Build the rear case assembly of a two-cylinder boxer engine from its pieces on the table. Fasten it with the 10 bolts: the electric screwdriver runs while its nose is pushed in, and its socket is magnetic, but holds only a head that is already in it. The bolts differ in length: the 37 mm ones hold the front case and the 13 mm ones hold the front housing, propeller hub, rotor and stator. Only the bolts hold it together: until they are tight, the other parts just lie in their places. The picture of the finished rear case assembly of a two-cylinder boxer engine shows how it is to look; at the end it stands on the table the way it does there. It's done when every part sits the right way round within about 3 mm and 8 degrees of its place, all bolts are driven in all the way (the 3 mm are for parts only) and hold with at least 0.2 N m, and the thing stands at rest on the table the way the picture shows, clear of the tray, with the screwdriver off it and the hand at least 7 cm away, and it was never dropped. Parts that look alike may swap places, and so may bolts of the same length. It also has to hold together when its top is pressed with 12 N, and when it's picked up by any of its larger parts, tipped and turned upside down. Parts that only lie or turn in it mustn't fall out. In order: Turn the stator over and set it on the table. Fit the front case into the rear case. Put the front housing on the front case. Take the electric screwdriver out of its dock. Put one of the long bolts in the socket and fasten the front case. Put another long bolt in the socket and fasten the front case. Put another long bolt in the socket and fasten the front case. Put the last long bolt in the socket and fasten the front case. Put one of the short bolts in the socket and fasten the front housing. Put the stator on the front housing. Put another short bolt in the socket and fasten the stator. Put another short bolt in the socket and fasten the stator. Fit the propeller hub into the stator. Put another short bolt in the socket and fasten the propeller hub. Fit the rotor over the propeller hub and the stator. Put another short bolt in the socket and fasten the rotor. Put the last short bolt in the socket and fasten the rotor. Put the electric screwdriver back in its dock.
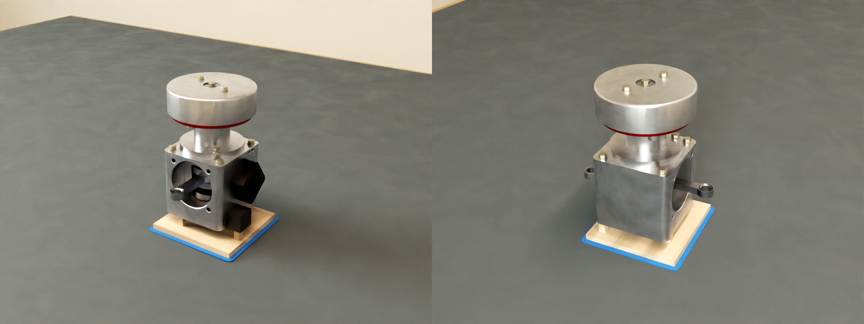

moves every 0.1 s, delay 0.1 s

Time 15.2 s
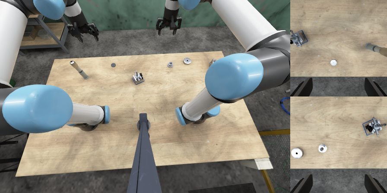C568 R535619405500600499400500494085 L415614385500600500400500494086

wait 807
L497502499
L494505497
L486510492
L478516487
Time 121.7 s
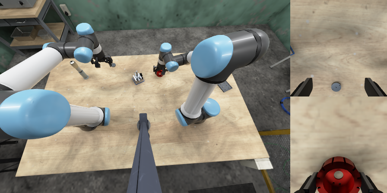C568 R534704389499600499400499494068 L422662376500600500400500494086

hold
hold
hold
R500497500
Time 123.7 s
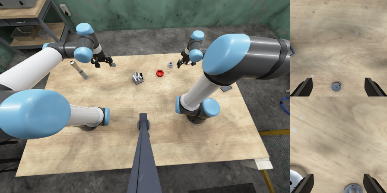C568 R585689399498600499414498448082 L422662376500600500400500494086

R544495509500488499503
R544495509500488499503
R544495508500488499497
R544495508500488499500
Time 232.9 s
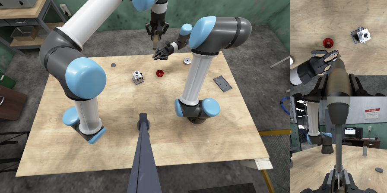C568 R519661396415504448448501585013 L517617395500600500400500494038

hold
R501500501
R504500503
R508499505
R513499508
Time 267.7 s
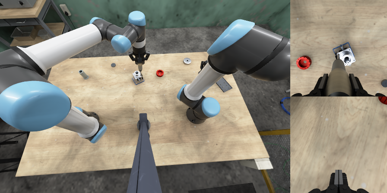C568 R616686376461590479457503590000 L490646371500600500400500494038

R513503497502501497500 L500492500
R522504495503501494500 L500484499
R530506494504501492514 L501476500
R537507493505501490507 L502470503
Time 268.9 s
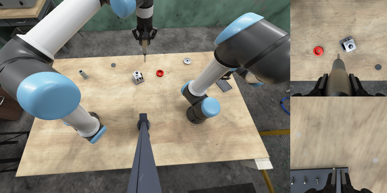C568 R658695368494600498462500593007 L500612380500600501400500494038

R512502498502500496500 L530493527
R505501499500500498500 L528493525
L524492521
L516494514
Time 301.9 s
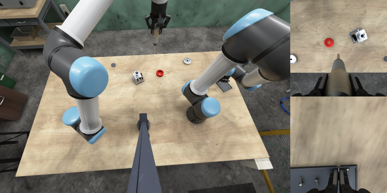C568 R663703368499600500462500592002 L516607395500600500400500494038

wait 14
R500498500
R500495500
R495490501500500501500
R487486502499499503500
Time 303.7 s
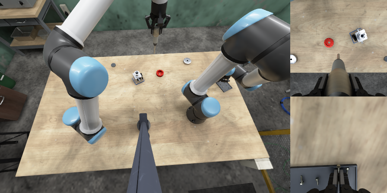C568 R663702368499600500462500592002 L516607395500600500400500494038

R478485504497499506500
R468487507495499509500
R460488508494499511500
R455489508494499512500
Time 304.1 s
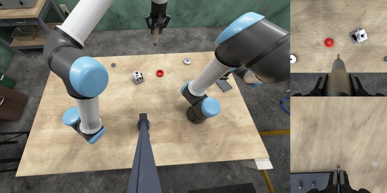C568 R653696370492600496461500592002 L516607395500600500400500494038

R453489509494499513500
R454489509494499514500
R454489509493499514500
R453489509493499513500
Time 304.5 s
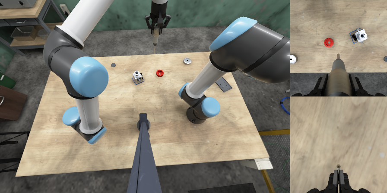C568 R633691373475596487459502591002 L516607395500600500400500494038

R453490509494499513500
R454490508494499514500
R454490508494499514500
R455489509494499513500
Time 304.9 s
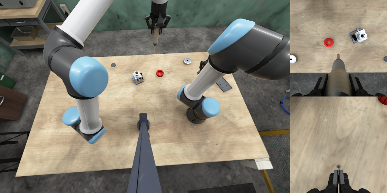C568 R612686377458588477457503590002 L516607395500600501400500494038

R454489510493499513500
R454488509493500514500
R455489508494500514500
R454488509494500514500
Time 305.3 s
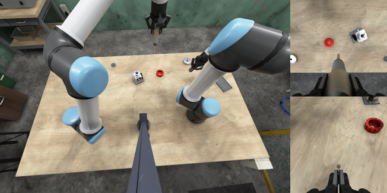C568 R593681381444576468455504589002 L516607395500600501400500494038

R454488509494499513500
R455489509494499513500
R454489509494500514500
R454489510493500514500
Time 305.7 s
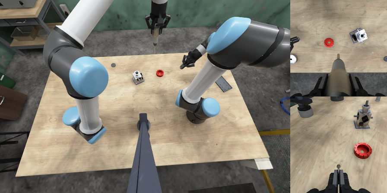C568 R573676384432562461452503588002 L516607395500600501400500494038

R454489510493500513500
R455489510494500513500
R456489510494500513500
R455489509493499513500
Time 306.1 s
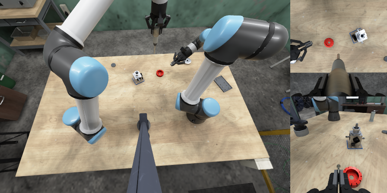C568 R552670389423544455451503587002 L516607395500600501400500494038

R455489509493499514500
R455489509494500514500
R458489509494500513500
R460490509494500512500
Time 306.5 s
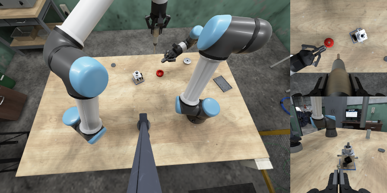C568 R533665393417525450449502586002 L516607395500600501400500494038

R468493508495500509500
R480496505497500506500
R490498503498501504500
hold
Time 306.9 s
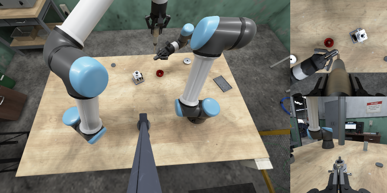C568 R519662396415511448448501585002 L516607395500600501400500494038

R499500500
hold
hold
hold
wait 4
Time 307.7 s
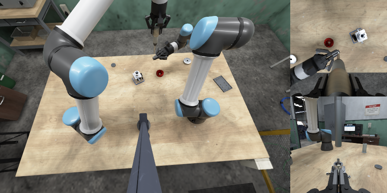C568 R518662396415509449449501586002 L516607395500600500400500494038

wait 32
L500501500
L500505500
L500509500
L500513500
L500514500
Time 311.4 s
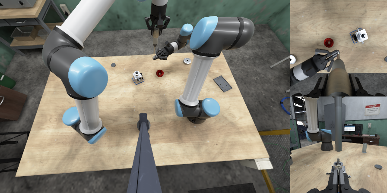C568 R518662396415509449449501586002 L516609395500600500400500494038

L500512500
L500508500
L499505499
L500503500
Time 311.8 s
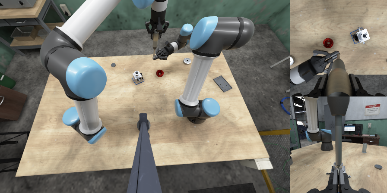C568 R518662396415509449449501586002 L516615395500600500400500494038

L500502500
R500499500
hold
L500502500
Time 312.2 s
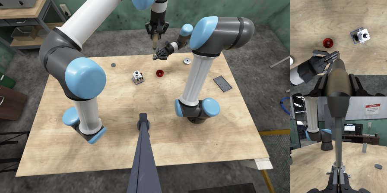C568 R518662396415510449449501586002 L516616395500600501400500494038

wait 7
L500503500
L500505500
L500505500
L500505500
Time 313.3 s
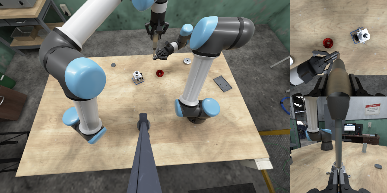C568 R518662396415510449449501586002 L516616395500600501400500494038

L500506500
L500506500
L500505500
hold
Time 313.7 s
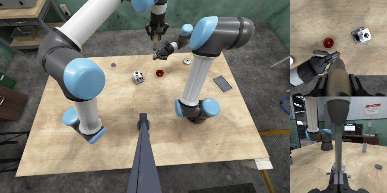C568 R518662396415510449449501586000 L516618395501600501400501494038

L500503500
L500504500
hold
L499504500
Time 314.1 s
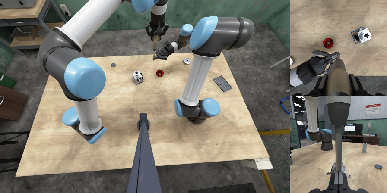C568 R518662396415509449449501586000 L517618395500600501400500494038

hold
L500504500
hold
hold
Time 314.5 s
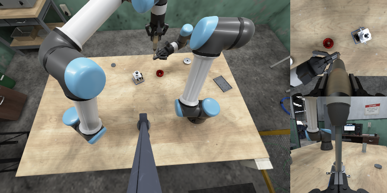C568 R518662396414510449449501586000 L517618395500600501400500494037

L499503499
hold
L500500500
L500498500
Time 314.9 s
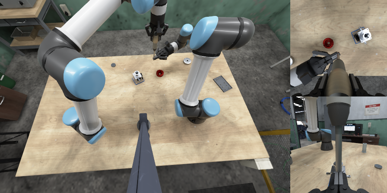C568 R518662396414510449449501586000 L516618395501600501400501494038

hold
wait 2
L500500500
hold
hold
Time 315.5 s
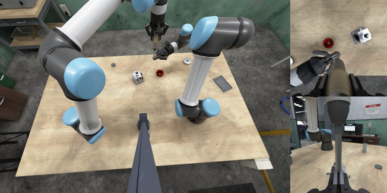C568 R518662396415509449449501586001 L516618395500600501400500494038

hold
hold
hold
hold
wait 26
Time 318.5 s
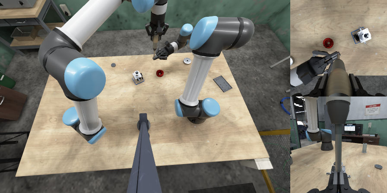C568 R518662396415509449449501586001 L516618395500600501400500494038

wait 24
R500500500500500500514
R500500500500500500508
hold
hold
R501500501
